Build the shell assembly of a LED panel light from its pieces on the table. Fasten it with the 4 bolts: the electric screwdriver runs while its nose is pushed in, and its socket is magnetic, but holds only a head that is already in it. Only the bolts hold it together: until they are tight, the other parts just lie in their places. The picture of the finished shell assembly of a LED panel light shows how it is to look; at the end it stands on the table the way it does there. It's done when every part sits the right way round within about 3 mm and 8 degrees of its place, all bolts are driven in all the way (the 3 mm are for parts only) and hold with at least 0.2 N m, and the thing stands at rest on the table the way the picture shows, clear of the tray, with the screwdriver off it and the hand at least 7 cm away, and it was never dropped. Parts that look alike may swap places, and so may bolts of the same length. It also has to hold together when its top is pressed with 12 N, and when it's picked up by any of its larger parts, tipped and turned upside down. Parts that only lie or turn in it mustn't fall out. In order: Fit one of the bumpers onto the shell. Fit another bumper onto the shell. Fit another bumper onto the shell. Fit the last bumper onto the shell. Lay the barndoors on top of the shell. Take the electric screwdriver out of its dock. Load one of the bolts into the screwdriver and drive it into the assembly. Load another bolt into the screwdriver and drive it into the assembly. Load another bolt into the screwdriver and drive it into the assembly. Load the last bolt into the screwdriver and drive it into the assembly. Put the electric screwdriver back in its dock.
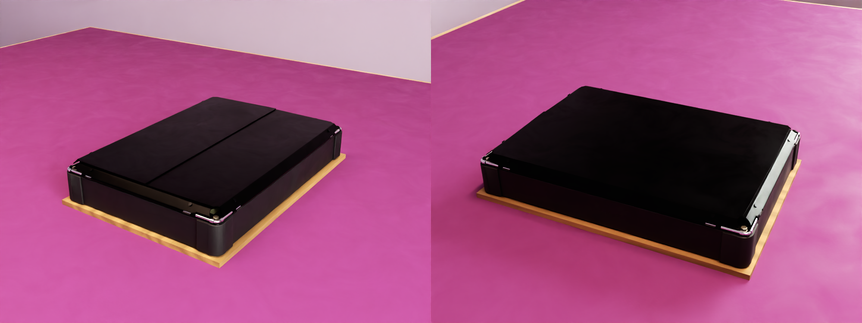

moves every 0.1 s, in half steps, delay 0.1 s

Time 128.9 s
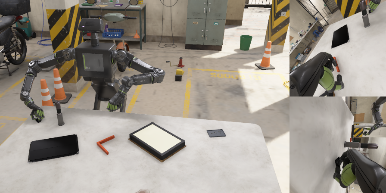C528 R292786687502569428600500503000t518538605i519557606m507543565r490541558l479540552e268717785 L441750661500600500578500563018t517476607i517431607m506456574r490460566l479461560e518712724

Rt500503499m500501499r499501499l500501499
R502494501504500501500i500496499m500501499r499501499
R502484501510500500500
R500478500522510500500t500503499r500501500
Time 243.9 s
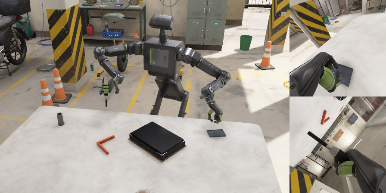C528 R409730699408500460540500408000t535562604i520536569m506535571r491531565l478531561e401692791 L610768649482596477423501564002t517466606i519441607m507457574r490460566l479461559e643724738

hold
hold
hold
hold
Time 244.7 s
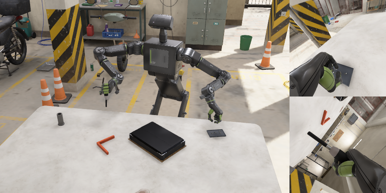C528 R408731699408500460540500408000t535562604i520536569m505535571r491531565l478531561e401692792 L609768649482596477423501564002t517466606i519441607m507457574r490460566l479461559e643724739

hold
L501498503
Rm501510483 L502508504
L504520505
L508534506
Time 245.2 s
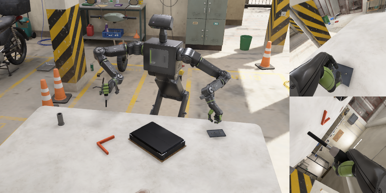C528 R408731699408500460540500408000t535562604i520536569m505535571r491531565l478531561e401692792 L609769649482596477423501564002t517466606i519441607m507457574r490460566l479461559e643724739

L508544506
L508540506500498500500
L505526503
L503512502
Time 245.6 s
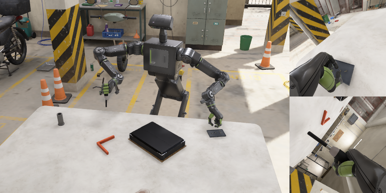C528 R408731699408500460540500408000t535562604i520536569m506535571r491531565l478531561e401692792 L611778650482596477423500563002t517466606i519441607m507457574r490460566l479461559e642728742

hold
hold
Rm500510483
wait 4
L498498499
L496504495
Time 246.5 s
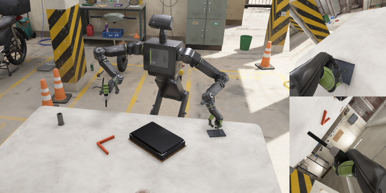C528 R408731699408500460540500408000t535562604i520536569m506535571r491531565l478531561e401692792 L611780650482596477423501563002t517466606i519441607m507457574r490460566l479461559e641729742

L493510493e496500488
L491516489500502500500
L489520485
L490524486
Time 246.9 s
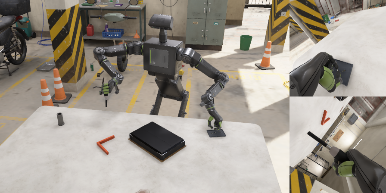C528 R408731699408500460540500408000t535562604i520536569m506535571r491531565l478531561e401692792 L610782648482596477423501564002t517466606i519441607m507457574r490460566l479461559e640729740

L492520490499500502500
L495516497
L499512502500500500500
L501506503
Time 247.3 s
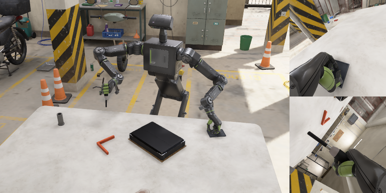C528 R408731698408500460540500408000t535562604i520536569m506535571r491531565l478531561e401692792 L608787645481596477423500564002t517466606i519441607m507457574r490460566l479461559e638732738

Rm499510483 L500502500
hold
hold
Ri500511493 L501498503
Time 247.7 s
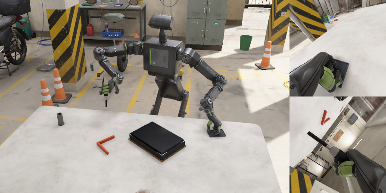C528 R408731699408500460540500408000t535562604i520536569m505535571r491531565l478531561e401692792 L608788645482596478423500564002t517466606i519441607m507457574r490460566l479461559e637733738

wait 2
Rm500510483 L501500503t500499500
L501502503
hold
Lt500500501
Ri500510492
Rm501510483
Lt500501501
L501500503t500496501i500504501
hold
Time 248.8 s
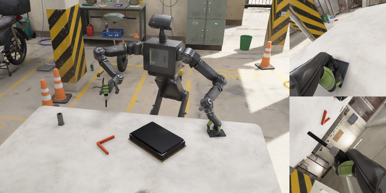C528 R408731699408500460540500408000t535562603i520536569m506535571r491531565l478531561e401692792 L608788645481596478423500564000t518465606i518441607m507457574r490460566l479461559e637733738

Li501505500
Lt500497500i501505500
Lt500502500i500501500
Rr500511485 Lt500499498i500503498m500500499r500500499
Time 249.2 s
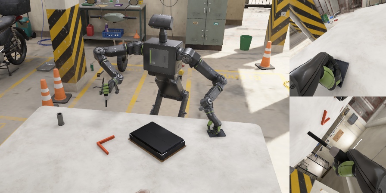C528 R408731699408500460540500408000t535562603i520536569m506535571r491531565l478531561e401692792 L608788645482596477423500564000t518460607i519447608m507457574r490460566l479461559e637733738

L501498503t500496497i501504497m500500497r500500497l500500497
Rm500510483 L501494503
L502488501m500500497r500500497
L502480501i500504498m500500497r500500497l501499498
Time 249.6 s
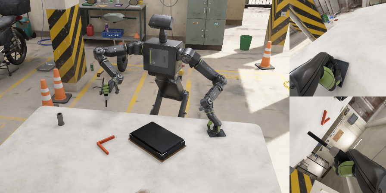C528 R408731698408500460540500408000t535562603i520536569m506535571r491531565l478531561e401692792 L608788645481596478423500564000t518460606i520448607m507457571r490460563l479461556e637733738

L499474502m500500497l501499498
Rr499511485 L498470503m500500497r500500497l500499498
L499474502m500500497l500500498
Lm500500497r500499497l500500498
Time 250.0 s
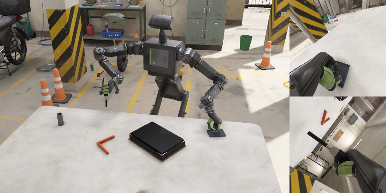C528 R408731699408500460540500408000t535562603i520536569m506535571r491531565l478531561e401692792 L608783645482596478423500564000t518460606i519448607m507457567r491460560l479459554e638731738

L499494502m500500497l500500498
Rm499510483 L501496503m500499498r499499498l500499498
Ri499510492 Lm500499498
Lm500499499r499499499l500499499
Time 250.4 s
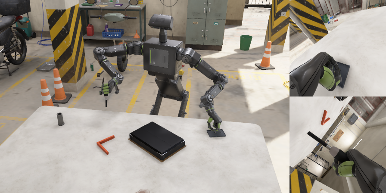C528 R408731698408500460540500408000t535562603i520536569m505535571r491531565l478531561e401692792 L608782645482596478423500564000t518460606i519448607m507456564r490459557l479459551e639731738

Lm500499499
Lr500498499
hold
Rm500510484
hold
Rl502509490
hold
hold
Rm501510483
hold
hold
hold
hold
hold
hold
Rm500510483
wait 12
Rm499510483 L493496503499502502500t501493497i501507496m500500501r500501501l500500501
R503498499499500494500 L481494504501506503500t502487493i503512492m500501502l500501501e502496497
R505498496498502492500 L461492507501510506500t503482489i504516488m500500501
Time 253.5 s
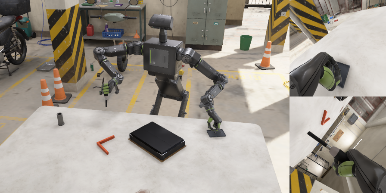C528 R408731698408500460540500408000t535562603i520536569m505535571r491531565l478531561e401692792 L608782645481596478423500564000t518460606i519448608m507455563r490457556l478458551e639731738

R507500493498504489500 L437488510499518509500t503482488
R510502490497504483500 L418486514499524512500i504517487m500500499r500499499l500499499e496504492
R512502486497504479500m500510483 L408484514501526513500m500500499
R512500482495506475500i500511493 L403484514503528514500
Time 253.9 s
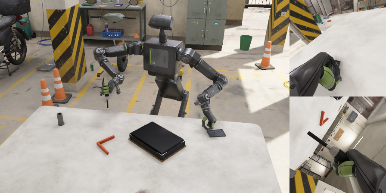C528 R410732697408507462538495407000t535562603i520536569m505535571r491531565l478531561e402693789 L595780647473594481432496573000t518460606i519447608m507455564r490457557l478459551e638731736

R514500480495508472500 L399486513501528516500
R516502480493508471500 L400486512500528514500e477514480
R516502477494508469500 L401484514500528514500
R516502477494506469500i500510492 L403484514500528514500
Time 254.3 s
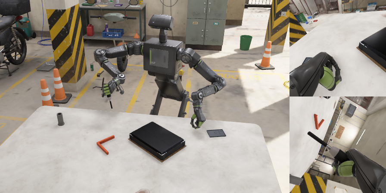C528 R413733692409523467531485406000t535562603i520536569m505535571r491531565l478531561e403694785 L573778650460591489449489585000t518460606i519447608m507455563r490457556l478458551e634734732

R515502479494506469500 L403484514501528516500
R515502479494508469500m501510484 L403484511501528516500
R515502479494508469500e509502477 L403484511500528514500
R516502477493506471500 L403486514500528514500e460518470
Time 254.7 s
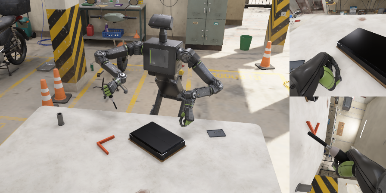C528 R416735687414542470521475405000t535562603i520536569m506534570r491531565l478531561e405696780 L551774653449586499470483594000t518460606i519448608m507455563r490457556l478458551e626739727

R515502479493506471500 L402484516501528516500
R515500479493508471500 L402478513500528514500
R514508480495508472500 L399482516500528514500
R516506480495506475500 L399478516500528514500
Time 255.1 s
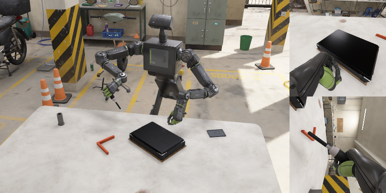C528 R419737682423558472509468406000t535562603i520536569m506534570r491531565l478531561e407696776 L530772656442581511492481598000t518460606i519448608m507455563r490457556l478458551e617743720

R517506482496504478500m500511485 L399482513501528516500
R517506485497504483500l501509490 L399484509501528516500
R515508489496502488500 L399484509500528514500
R515508493497500493500m499511486 L399482509500528514500
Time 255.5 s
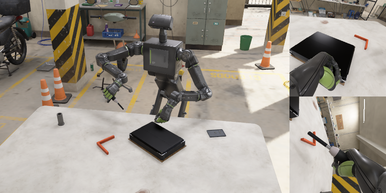C528 R423740677432568473500464407000t535562603i520536569m506534570r491531565l478531561e409698772 L507768658437574525515480597000t518460606i519448608m507455563r490457556l478458551e603746714

R515510496i500510491 L398482511500528514500
R515510496499500497500 L399480513500526514500
R513510495 L402482513500526514500
R512506496 L407482512500526514500
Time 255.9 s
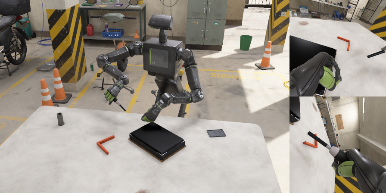C528 R426743675434570473499463407000t535562603i520536569m505534570r491531565l478531561e410701770 L485764661437567538537483591000t518460606i519448608m507455563r490457556l478458551e587746707

R511504498m500511486 L418484510501522513500
R508502498 L436486509500516510500
R507500500 L460488509
L480490508501504503500
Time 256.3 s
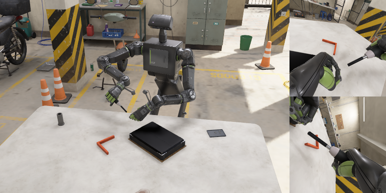C528 R428745674434570473499463407000t535562603i520536569m505534570r491531565l478531561e412702768 L467761663438561550553486584000t518460606i519448608m507455563r490457556l478458551e571744704

R503496502500500500500
hold
Rm500511487
hold
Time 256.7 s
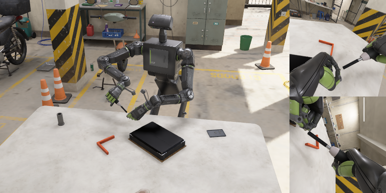C528 R428745674434570473499463407000t535562603i520536569m505534570r491531565l478531561e412702768 L464760664438560551555486583000t518460606i519448608m507455563r490457556l478458551e569743703

hold
R503496502
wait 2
R506498499
R509500497i499510491m500510485
R511500498 L502496501
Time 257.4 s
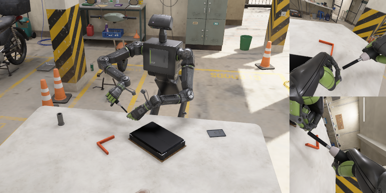C528 R429745674434570473499463407000t535562603i520536569m505535571r491531565l478531561e412702768 L464760664438560551555486583000t518460606i519448608m507455563r490457556l478458551e569743704

R508500498
R506500499
R507500500
R507502500
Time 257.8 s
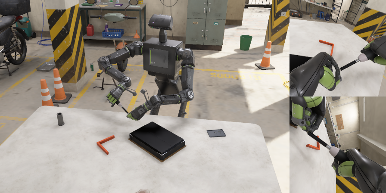C528 R430746673434570473499463407000t535562603i520536569m505535571r491531565l478531561e413703766 L464760664438560551555486583000t518460606i519448608m507455563r490457556l478458551e569743703

R506504499
R507504497
R507504497m500510484l502509489
R508504498
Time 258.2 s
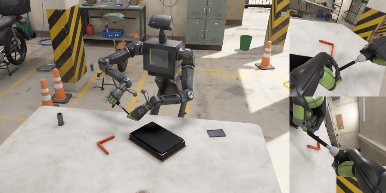C528 R431747672434570473499463407000t535562603i520536569m505535571r491531565l478531561e414704766 L465760664439560551555486583000t518460606i519448608m507455563r490457556l478458551e569743703

R510504500e508498488
R510504500i500510491
R510506500
R510506500 Lt504482488
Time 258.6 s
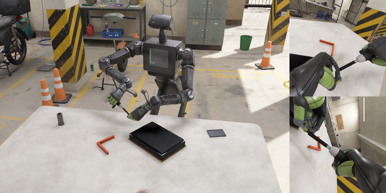C528 R432748672435571473499463407000t535562603i520536569m505534571r491531565l478531560e414704765 L465761664439561551554486583000t517460606i519448608m507455563r490457556l478458551e569743703

hold
R506498502r499511485 L495490507499500502500
R503494502 Li504517488
R501490506
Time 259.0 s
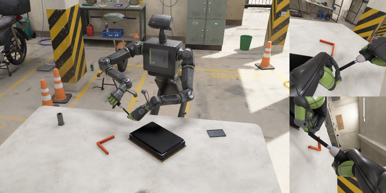C528 R432748672435571472499463407000t535562603i520536569m505534570r491531565l478531561e414704765 L465761664439561550554486583000t517459606i519448608m507455563r490457556l478458551e570743704

R501490506
R501492506
Rm501511486 Li504517487
hold
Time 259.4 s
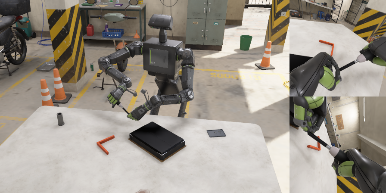C528 R431747673435571473499463407000t535562603i520536569m505534570r491531565l478531560e414703766 L465760664438560550555487583000t517460606i519448608m507455563r490457556l478458551e569743704

Rl501509490
R504496501
hold
Rm500511487 Lt504483489i504515489
Lt502492495i502508495
Lt500501500i500499500
Lt500503500i500497500
Lt500505500i499495500
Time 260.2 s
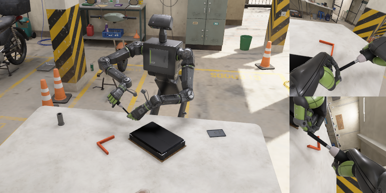C528 R431747672434570473499463407000t535562603i520536569m506534570r491531565l478531561e414703766 L465760664438560550555487583000t517460606i519448608m507455563r490457556l478458551e569743704

Lt500506500i499493500m500501504r500501502l500501501
Lt500503500i499494500m500501506r500500504l501503503
Li500498500m500500506r500501504l501502506
Rm499511487 L502500501m499500506r500503505l501501504
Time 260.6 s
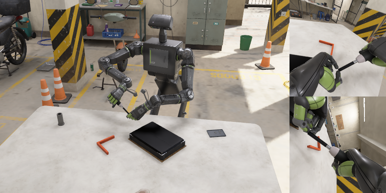C528 R432747672434570473499463407000t535562603i520536569m506534570r491531565l478531561e414703765 L464760664438560550555487583002t517466606i518441608m507456567r490458558l478459552e569743704

Lm499500505r500503504
Lm500501503r500502503l500500502
Lm500500502r500500502
Lr500500502l500500502
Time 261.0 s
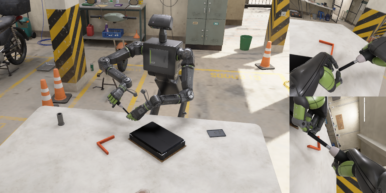C528 R431747672434570473499463407000t535562603i520536569m505534570r491531565l478531561e414703765 L464760664438560550555487583002t517466606i518440608m506457573r490461564l478461557e569743704

Rl502509490
Lr500499501l501500501
Lr500499501l501500501
hold
Rm500511487
hold
Ri500509490
hold
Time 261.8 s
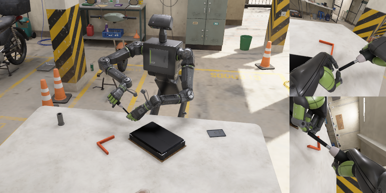C528 R431747672434570473499463407000t535562603i520536569m505534570r491531565l478531561e414703765 L464760664438560550555487583002t517466606i518440608m506456574r490460566l479461559e569743704

Rm500512488r500511485
hold
hold
hold
hold
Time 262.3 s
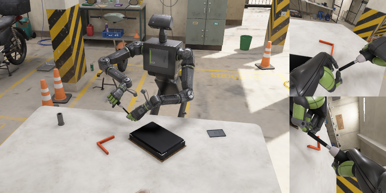C528 R431747672434570473499463407000t535562603i520536569m505535571r491531565l478531561e414703765 L464760664438560550555487583002t517466606i518440608m506456574r490460566l479461559e569743704

Rm500510486
Rr499511485
hold
hold
Rm501510485l501509490
hold
hold
Ri500510491
Rm500510485
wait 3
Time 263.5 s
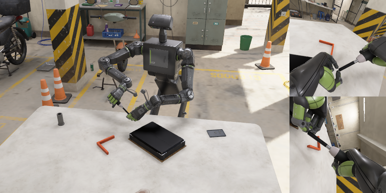C528 R431747672434570473499463407000t535562603i520536569m506534570r491531565l478531561e414703765 L464760664438560550555487583002t517466606i518440608m506456574r490460566l479461559e569743704

hold
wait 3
R498494503 L506498499
R494490505 L512498496
R493482507500500500500 L530490489498500499500
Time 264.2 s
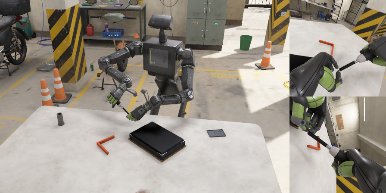C528 R431747673434570473499463407000t535562603i520536569m506534570r491531565l478531561e414703765 L465760664438560550555487583002t517466606i518440608m506456574r490460566l479461559e569743704

R496476509501498503500m499511487 L546480483497502498500
R511474505500492510500 L565472484492506494500
R530474499501488516500 L580468489487508491500
R553478490503482521500e518486471 L592474500485510487500
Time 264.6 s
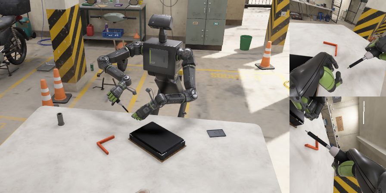C528 R431742673432567471504464407000t535562603i520536569m505534570r491531565l478531561e413701767 L476756660442565549556489582002t517466606i518440608m506456574r490460566l479461559e576742702

R572482484504478527500 L599482507481512485500
R581486480502478528500r499511484 L602484507477514484500
R584488480502478528500e538494451 L601484508478514483500
R583488482504476529500 L601482508480514484500e581468502
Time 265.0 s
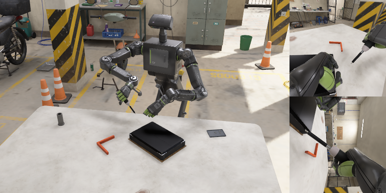C528 R446739669425553461525469409000t535562603i520536569m505534570r491531565l478531561e418700759 L498753661454578543562494578002t517466606i518440608m506456574r490460566l479461559e593738701

R583488482504476529500 L600484510480514484500
R580488482502476528500l501509489 L601486508478514483500
R582492483504476527500m500512487 L601492508478514483500
R582488483504476527500e549484461 L601490508480514484500
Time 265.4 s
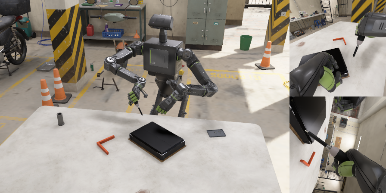C528 R464737664423537448548480414000t535562603i520536569m505534570r491531565l478531561e427698749 L520751662468589533569498572002t517466606i518440608m506456574r490460566l479461559e611731703

R580486482502476528500m500512488 L599492512480514484500
R580484479502476528500 L599490512478514483500
R578488481504476527500e551482467 L599490512478512483500
R570490482503478524500 L596488512480512484500
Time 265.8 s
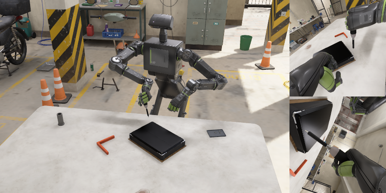C528 R482734659426521436565494424000t535562603i520536569m505534570r491531565l478531560e437695741 L543750663482596520576501565002t517466606i518440608m506456574r490460566l479461559e629720710

R559494485503482521500 L593490513481512485500
R540498491503488514500 L574490509485510487500
R521502497502492508500l502509490 L549492509490508490500e525346512
R510506500 L534494506492506494500e500338500
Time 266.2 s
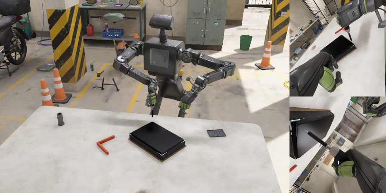C528 R494733655432512428573505432000t535562603i520536569m505534570r491531565l478531560e446692737 L561749664493599508581501559002t517466606i518440608m506456574r490460566l479461559e644697719

R508504498501496503500 L537492503490506493500
R508510503 L541494504492504494500
R506498502i499509490 L539488503492504494500
R503510502 L535496505495504494500
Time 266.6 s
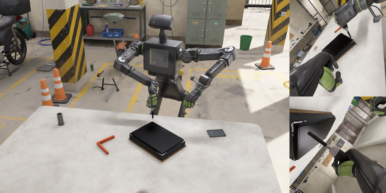C528 R496735654433510426574507434000t535562603i520536569m505534570r491531565l478531561e448693736 L569747664498600502583501555002t517466606i518440608m506456574r490460566l479461559e643670721

Re499516502 L519498504496502495500
hold
hold
hold
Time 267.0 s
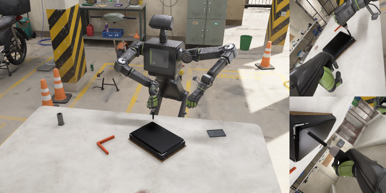C528 R496736654433510426574507434000t535562603i520536569m505534570r491531565l478531561e448695736 L573747664500600500584500554002t517466606i518440608m506456574r490460566l479461559e643666723

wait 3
Rm501512488
hold
R498498503l501509490
R494504505502500501500
R488510507
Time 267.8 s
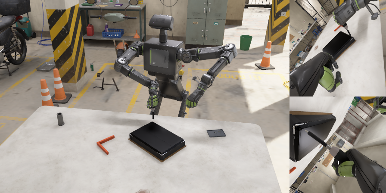C528 R496736654433510426574507434000t535562603i520536569m506534570r491531565l478531561e448695736 L573747664500600500584500554002t517466606i518440608m506456574r490460566l479461559e643666723

R491514506m500511488
R497514505i500509490
R499512504
R501508503m499511488
